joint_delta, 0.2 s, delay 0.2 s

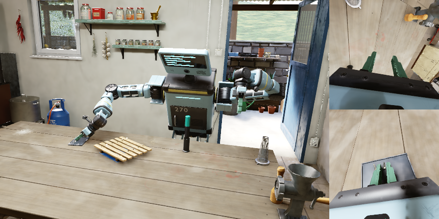R joints 97 86 -95 97 -148 76 114, 418 -708 24, 12 -76 -64, -99 -16 0, 14. L joints 154 70 -90 122 -84 95 142, 457 330 328, 42 0 -91, 91 0 42, 44. Torso joints 354. Base. Camera 1877 246 691, -94 -22 -26, -24 97 3

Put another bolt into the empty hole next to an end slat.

R494496498489498489503500 B500500500
